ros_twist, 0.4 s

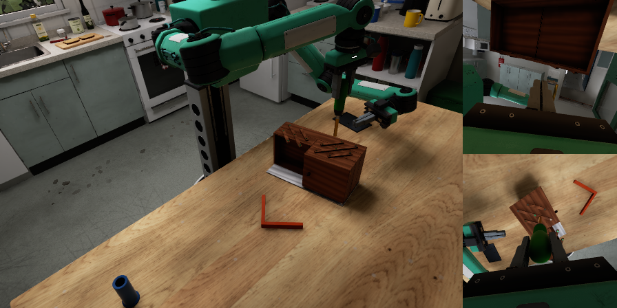R 612 -38 1146, 0 0 -100, -21 -98 0, 34. L 595 132 952, -33 -93 -14, 94 -34 0, 2. Base. Camera 1002 -740 1544, -63 47 -61, 65 75 -10

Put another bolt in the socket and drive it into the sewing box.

right_twist: {linear: {x: -0.030, y: 0.203, z: 0.006}, angular: {x: 0.00, y: 0.00, z: 0.00}}
right_gripper: {position: 0.000}
left_twist: {linear: {x: 0.000, y: 0.002, z: 0.000}, angular: {x: 0.00, y: 0.00, z: 0.00}}
left_gripper: {position: 0.000}
cmd_vel: {linear: {x: 0.000, y: 0.000}, angular: {z: 0.000}}
